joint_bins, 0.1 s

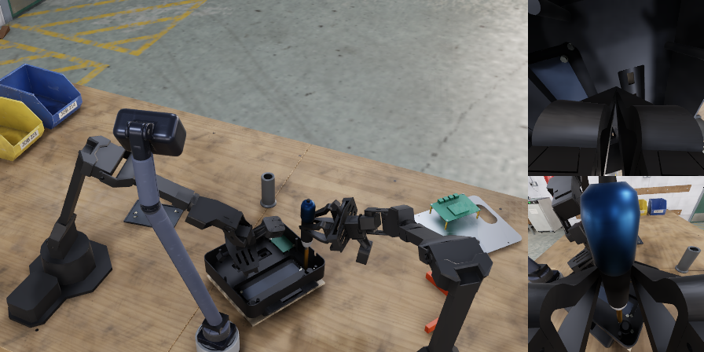R joints 38 -7 129 89 53 64, 261 -109 210, -9 94 -33, 100 9 0, 29. L joints 77 24 90 -17 63 39, 212 31 56, 26 0 -96, 68 71 18, 0. Camera -810 -521 1282, 70 34 -63, 42 -91 -2

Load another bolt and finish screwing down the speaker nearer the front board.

128 129 129 129 128 125 94 128 128 128 128 129 128 0
